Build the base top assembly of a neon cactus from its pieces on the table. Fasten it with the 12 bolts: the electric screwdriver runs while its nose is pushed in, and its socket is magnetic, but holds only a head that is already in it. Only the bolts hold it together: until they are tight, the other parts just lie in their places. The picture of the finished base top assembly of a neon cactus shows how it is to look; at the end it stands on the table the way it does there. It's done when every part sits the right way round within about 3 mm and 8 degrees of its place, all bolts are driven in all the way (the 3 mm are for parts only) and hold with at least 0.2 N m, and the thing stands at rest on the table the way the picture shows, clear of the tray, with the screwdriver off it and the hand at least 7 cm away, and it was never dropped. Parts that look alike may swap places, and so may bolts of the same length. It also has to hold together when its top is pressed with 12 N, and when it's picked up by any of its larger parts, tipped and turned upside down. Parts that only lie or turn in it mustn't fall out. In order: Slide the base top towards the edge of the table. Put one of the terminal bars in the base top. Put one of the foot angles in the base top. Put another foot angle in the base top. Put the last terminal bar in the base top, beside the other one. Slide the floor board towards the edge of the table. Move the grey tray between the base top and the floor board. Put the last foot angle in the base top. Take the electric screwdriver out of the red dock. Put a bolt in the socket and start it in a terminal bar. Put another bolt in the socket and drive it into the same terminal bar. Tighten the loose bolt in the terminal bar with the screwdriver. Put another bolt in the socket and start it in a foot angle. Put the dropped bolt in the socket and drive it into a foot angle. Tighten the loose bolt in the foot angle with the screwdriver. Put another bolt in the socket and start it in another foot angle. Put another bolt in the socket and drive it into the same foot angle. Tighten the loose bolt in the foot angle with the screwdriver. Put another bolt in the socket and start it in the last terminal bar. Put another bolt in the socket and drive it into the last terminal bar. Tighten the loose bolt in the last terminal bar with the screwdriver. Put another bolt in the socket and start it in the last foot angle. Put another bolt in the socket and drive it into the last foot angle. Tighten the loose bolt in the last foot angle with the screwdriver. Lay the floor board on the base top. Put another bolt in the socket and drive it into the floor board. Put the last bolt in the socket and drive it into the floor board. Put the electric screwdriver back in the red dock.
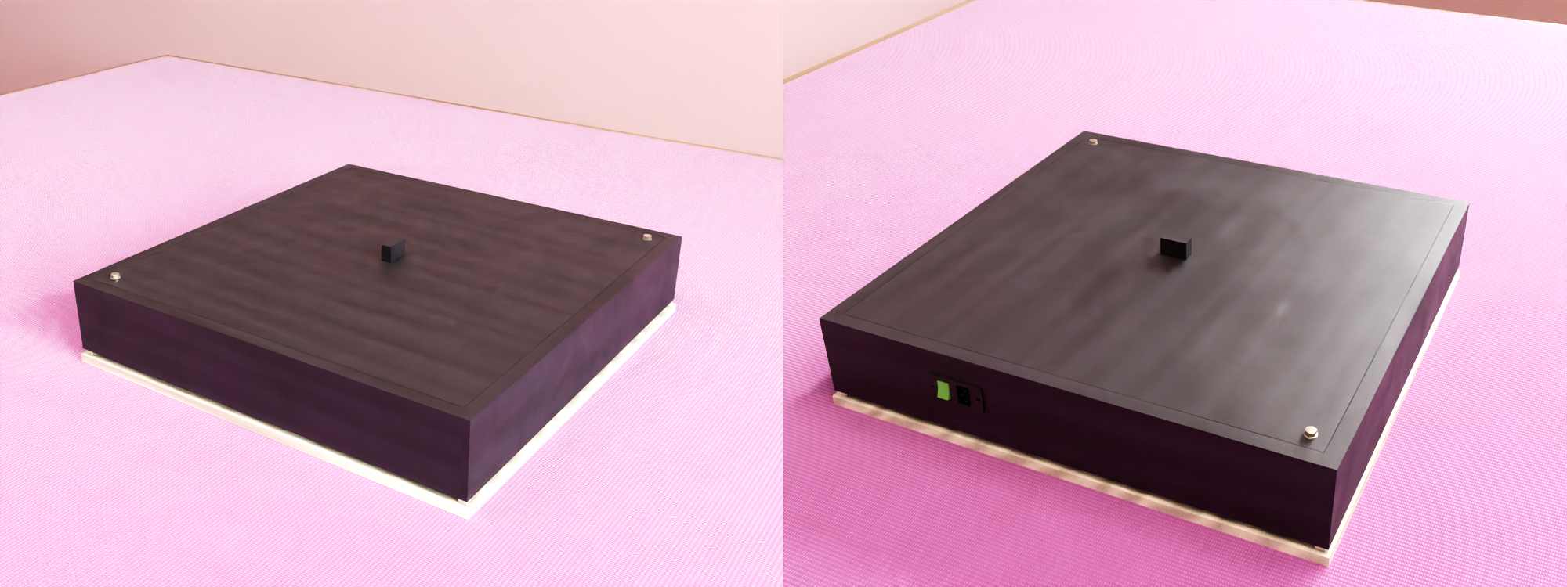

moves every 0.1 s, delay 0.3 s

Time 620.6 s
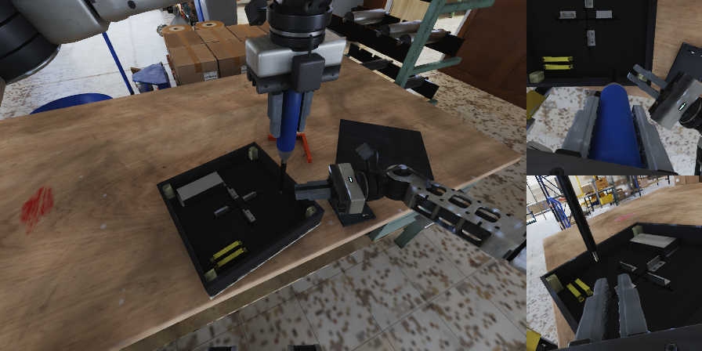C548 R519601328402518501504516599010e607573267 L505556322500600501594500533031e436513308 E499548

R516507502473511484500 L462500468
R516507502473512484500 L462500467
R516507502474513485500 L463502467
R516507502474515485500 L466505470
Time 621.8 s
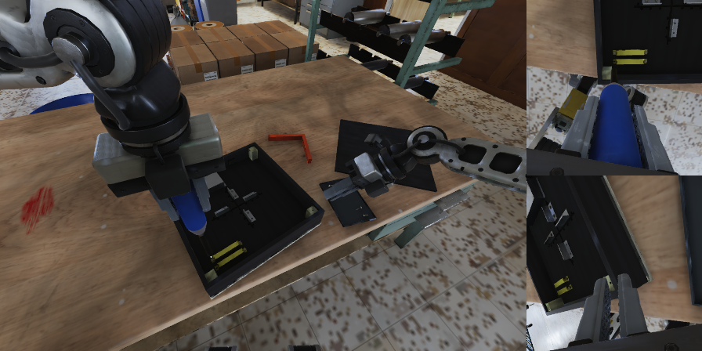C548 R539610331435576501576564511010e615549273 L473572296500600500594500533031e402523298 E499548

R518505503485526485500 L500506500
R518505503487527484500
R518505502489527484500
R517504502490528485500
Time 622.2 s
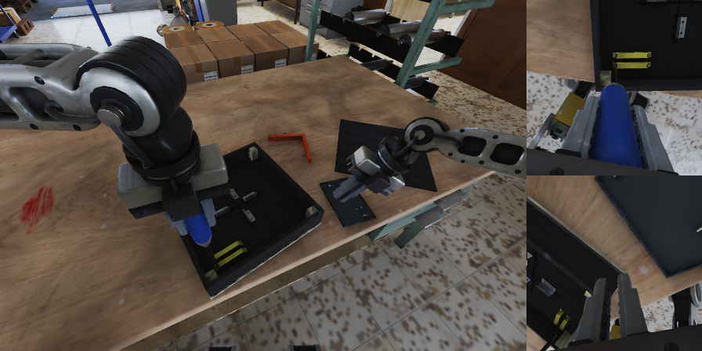C548 R547612333454589501584544468010e614544277 L473579296500600500594500533031e402527298 E499548

R517504502492529485500
R518504502493529485500
R518505502495528485500
R517507502497527486500
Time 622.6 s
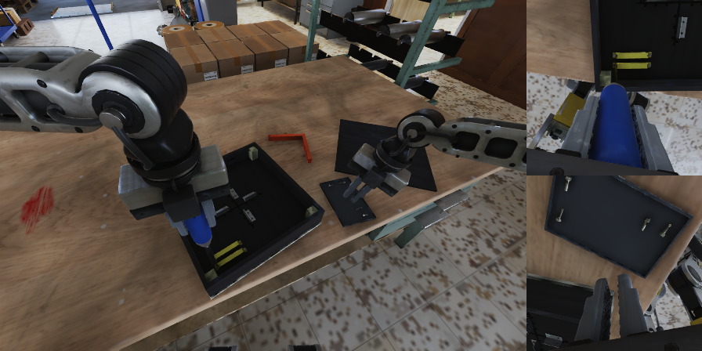C548 R556614334479598502566516427010e613542279 L473579296500600500594500533031e402527298 E499548

R513515501498522488500
R510523500498515492500
R505523500499508496500
R502519500e495504504
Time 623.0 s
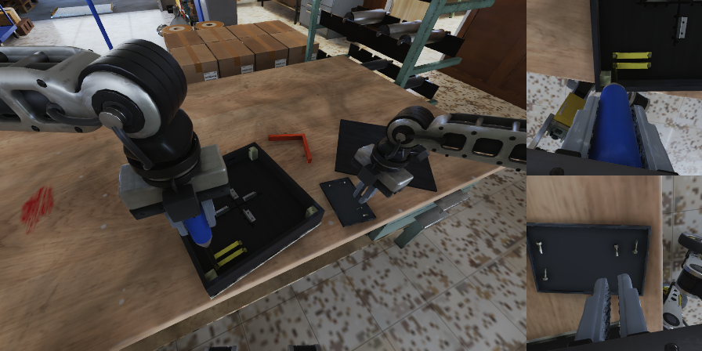C548 R562618334496600501541503409010e610541283 L473579296500600500594500533031e402527298 E499548

R500511500
hold
hold
hold
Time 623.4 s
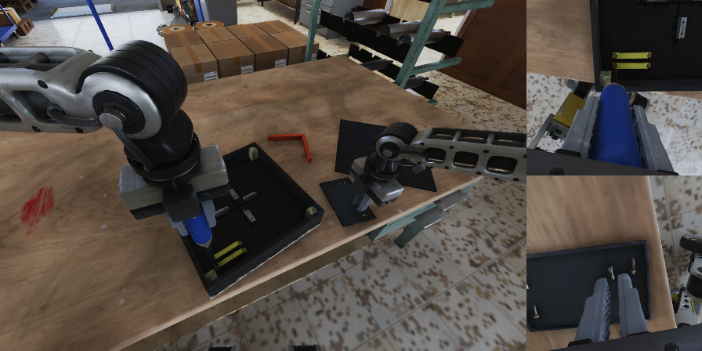C548 R563626334500600500534500406010e608544285 L473579296500600500594500533031e402527298 E499548

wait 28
R500501500 L500500500
R499503500 L500503500
R499505500 L500507501
R500506500 L500509501
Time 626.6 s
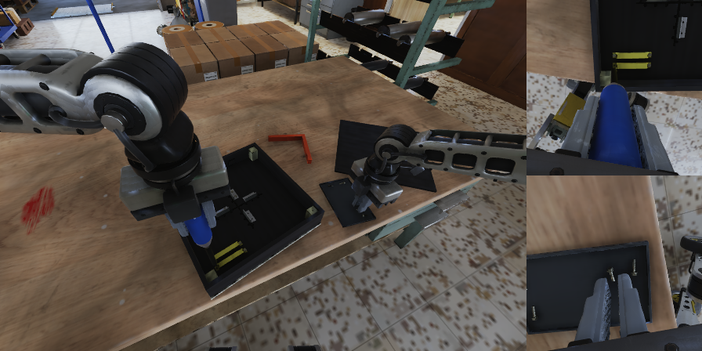C548 R563627334500600500534501406010e608544284 L473580296500600500594500533031e402527298 E499548

R500506500 L500509501
R500505500 L500508500
R500504500 L500505500
R500503501 L500503500
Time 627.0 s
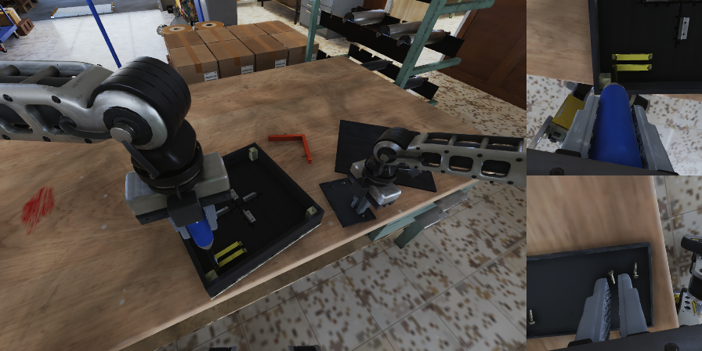C548 R563629334500600500534500406010e607545285 L473583296500600500594500533031e402530298 E499548

L500502500
hold
R500501500
R500501500500500500497
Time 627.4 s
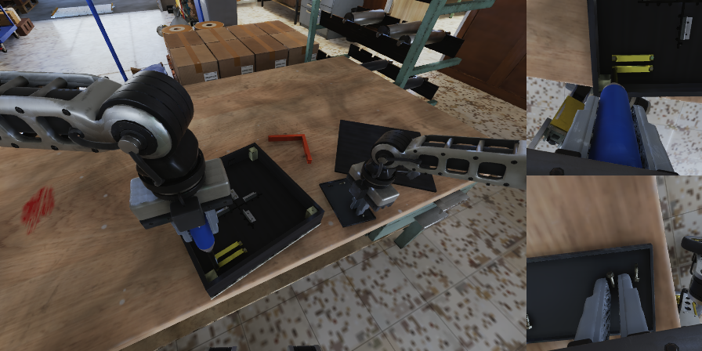C548 R563630334500600500534500406010e607546285 L473586296500600500594500533031e402531298 E499548

hold
hold
hold
hold
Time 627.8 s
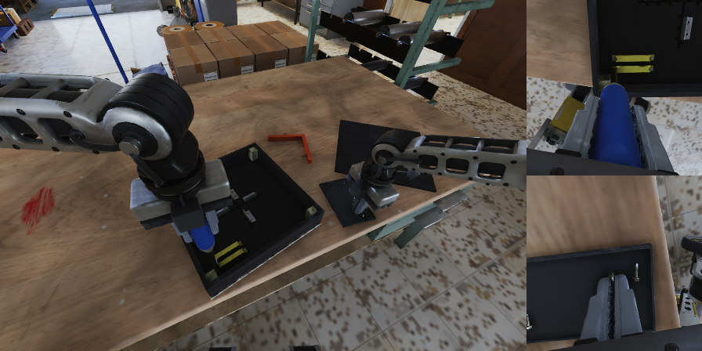C548 R563630334500600500534500406004e607546285 L473586296500600500594500533031e401531298 E499548

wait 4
L500501500
L500503500
L500504500
L500504500
L500504500
L500504500
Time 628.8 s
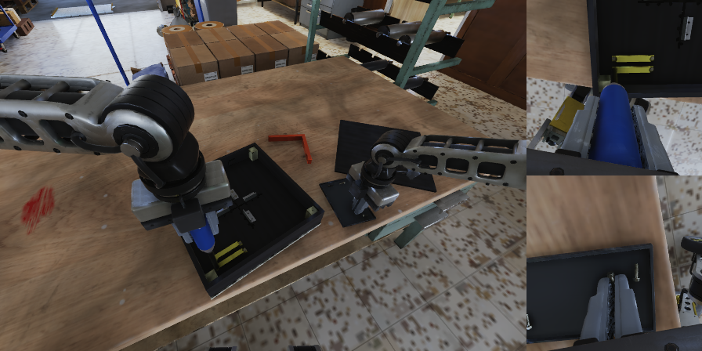C548 R563630334500600500534500406004e607546285 L473587296500600500594500533031e401531298 E499548

hold
hold
hold
L500503500e500507500
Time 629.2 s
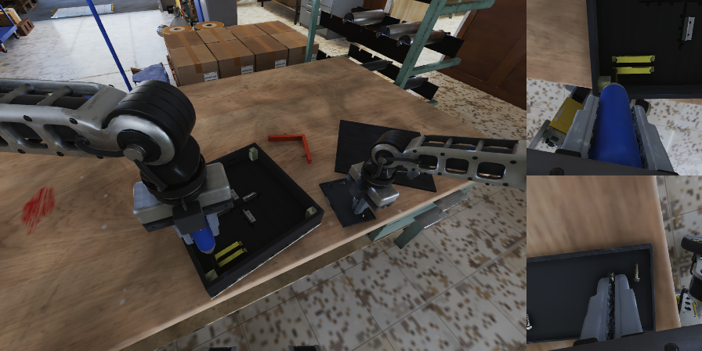C548 R563630334500600500534500406004e607546285 L473587296500600500594500533031e402532298 E499548

L500504500
R502501501e500498500
R503501502
R503501501
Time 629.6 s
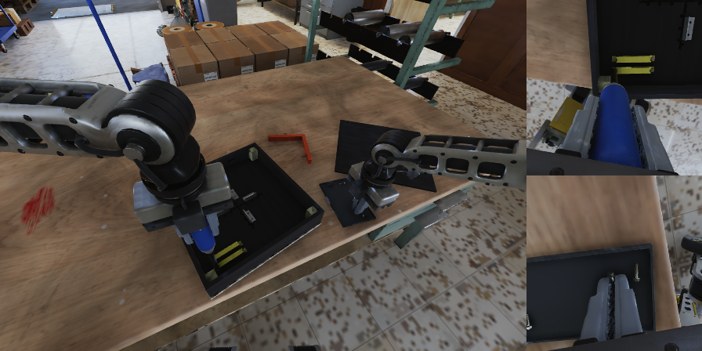C548 R563628335500600500534500406004e607546285 L473586296500600500594500533031e402532298 E499548

R502501500 L500504500
L500504500
R502501500500500500495 L500504500
hold
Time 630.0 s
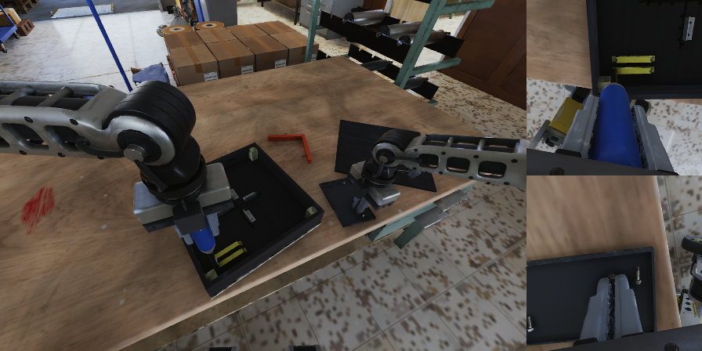C548 R563630335500600500534500406004e607546285 L473587296500600500594500533031e402533298 E499548

R500498500 L500504500
R500491500500499500500
R499482501500496502500
R498475500501490505500 L500504500
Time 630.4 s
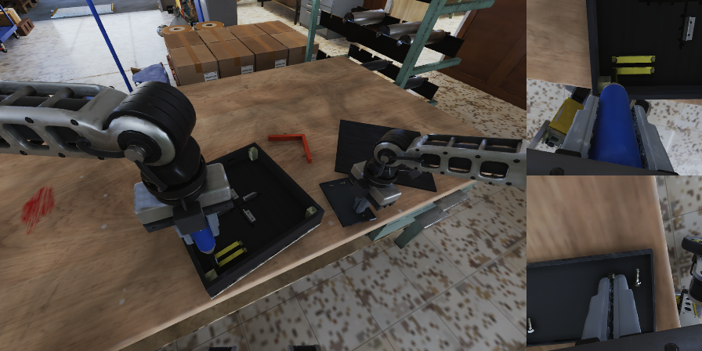C548 R564630335500600500534500406002e607545285 L473588296500600500594500533031e401533298 E499548

R498473500502483509500
R497476500502477512500
R494480500503473514500
R491483500505471515500 L500504500
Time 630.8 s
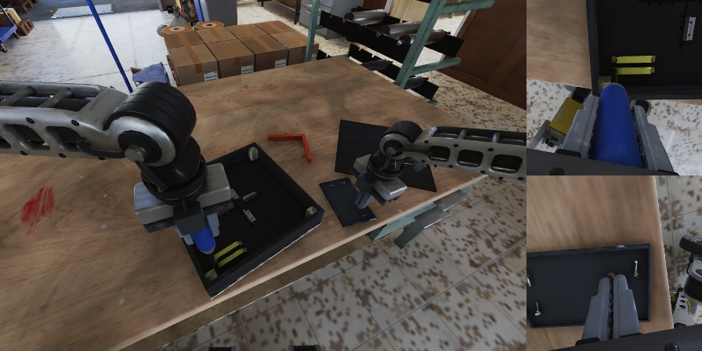C548 R563622335495600501544503410002e611542282 L473588296500600500594500533031e402533298 E499548

R487487499507471516500
R483492498508472516500
R479495498510473515500 L500504500
R477496497512473515500
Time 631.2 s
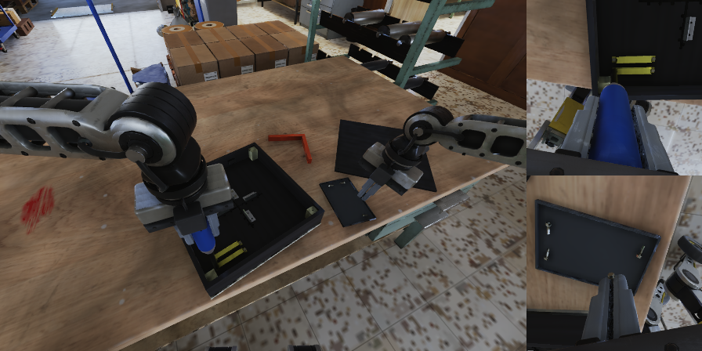C548 R560613335474597501573521435002e615541276 L473588296500600500594500533031e402533298 E499548

R477496496513474515500 L500505500
R477496497515475516500
R477495498516476516500
R478495497517477515500
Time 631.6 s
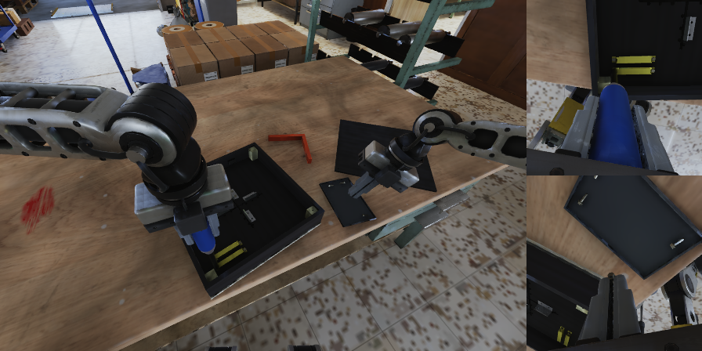C548 R551611334453588501585546472002e616544274 L473588296500600500594500533031e402533298 E499548

R477495497519477515500
R477496496521478516500
R477496496521480516500
R478495497522481515500
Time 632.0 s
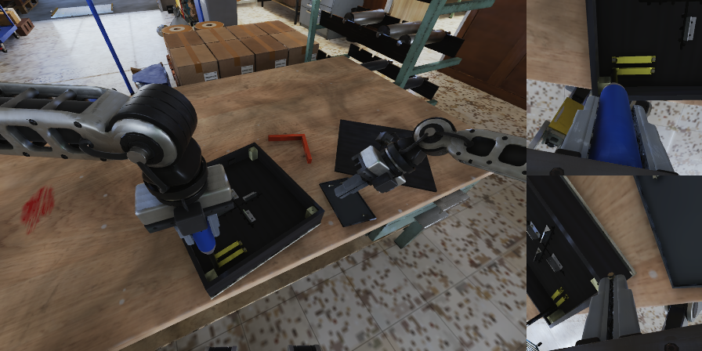C548 R540608332432573501572567520002e615549273 L473588296500600500594500533031e402533298 E499548

R478495497524483515500
R479495497525484516500
R479495497525485516500e494518498
R479494497526487515500
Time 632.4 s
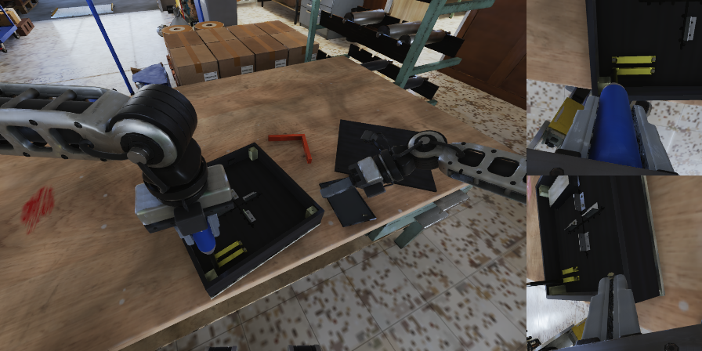C548 R531606331417556501546566559002e614556271 L473588296500600500594500533031e402533298 E499548

R479494496527488515500 L500504500
R480494496527490516500
R480495497527491516500
R480495497527493515500
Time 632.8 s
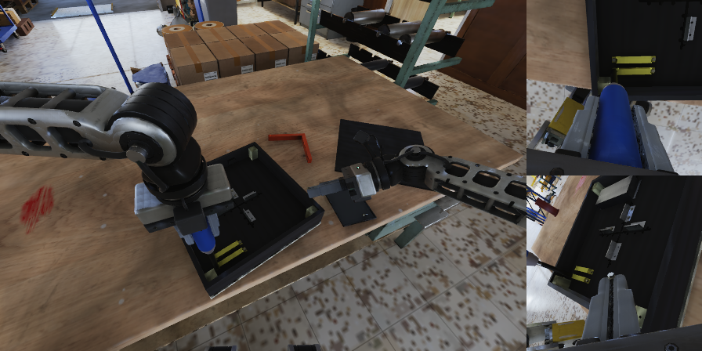C548 R522603329407536501518544588002e611564270 L473588296500600500594500533031e402533298 E499548

R482495497524495513500
R488497498518497509500 L500504500
R493498499511498506500
L500504500
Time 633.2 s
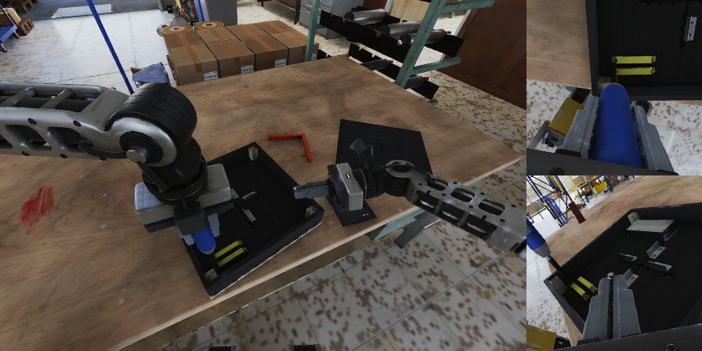C548 R515601328401517501503514599002e604575268 L473588296500600500594500533031e402533298 E499548

hold
hold
hold
L500505500
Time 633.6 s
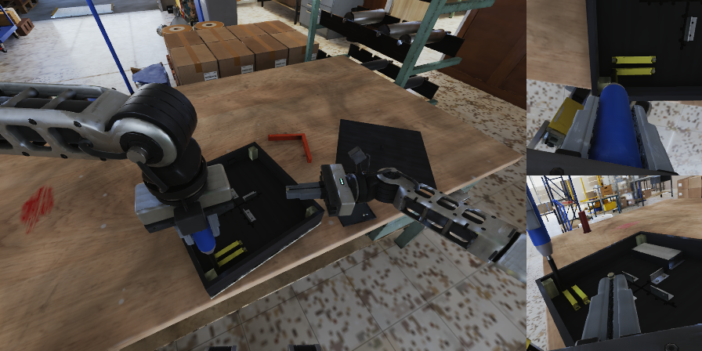C548 R512600328400510500500500600002e602578268 L473588296500600500594500533031e402533298 E499548

hold
L500504500
hold
hold
